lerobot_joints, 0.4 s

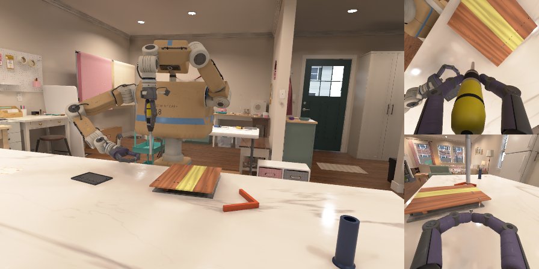R joints 66 44 -115 108 22 7 148, 386 -30 87, 32 93 -17, 95 -32 -1, 0, tips 0 -7 129, 0 5 130. L joints 137 -12 -121 69 -70 56 33, 399 44 260, -4 2 -100, 71 70 -1, 25, tips 0 21 145, 0 -20 146. Torso joints 422. Base. Camera 1327 492 378, -96 -23 -16, -24 97 4
{"right_j1.pos": 66.0, "right_j2.pos": 44.0, "right_j3.pos": -114.7, "right_j4.pos": 107.8, "right_j5.pos": 22.3, "right_j6.pos": 6.6, "right_j7.pos": 147.7, "right_grip.pos": 0, "right_thumb_x.pos": 0.0, "right_thumb_y.pos": -7.2, "right_thumb_z.pos": 129.5, "right_index_x.pos": 0.0, "right_index_y.pos": 5.4, "right_index_z.pos": 129.8, "left_j1.pos": 136.8, "left_j2.pos": -12.3, "left_j3.pos": -121.1, "left_j4.pos": 69.3, "left_j5.pos": -70.2, "left_j6.pos": 56.3, "left_j7.pos": 32.6, "left_grip.pos": 20, "left_thumb_x.pos": 0.0, "left_thumb_y.pos": 21.1, "left_thumb_z.pos": 145.3, "left_index_x.pos": 0.0, "left_index_y.pos": -20.3, "left_index_z.pos": 146.5, "t1.pos": 422.2, "forward.pos": 0.0, "left.pos": 0.0, "turn_left.pos": 0.0}

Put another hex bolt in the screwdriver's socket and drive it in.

{"right_j1.pos": 58.2, "right_j2.pos": 34.8, "right_j3.pos": -112.3, "right_j4.pos": 105.4, "right_j5.pos": 32.2, "right_j6.pos": -2.7, "right_j7.pos": 142.6, "right_grip.pos": 0, "right_thumb_x.pos": 0.0, "right_thumb_y.pos": -5.1, "right_thumb_z.pos": 128.2, "right_index_x.pos": 0.0, "right_index_y.pos": 2.5, "right_index_z.pos": 128.5, "left_j1.pos": 137.2, "left_j2.pos": -12.5, "left_j3.pos": -121.3, "left_j4.pos": 69.0, "left_j5.pos": -70.3, "left_j6.pos": 56.8, "left_j7.pos": 32.3, "left_grip.pos": 8, "left_thumb_x.pos": 0.0, "left_thumb_y.pos": -1.0, "left_thumb_z.pos": 136.2, "left_index_x.pos": 0.0, "left_index_y.pos": 13.1, "left_index_z.pos": 129.9, "t1.pos": 420.7, "forward.pos": 0.0, "left.pos": 0.0, "turn_left.pos": 0.0}
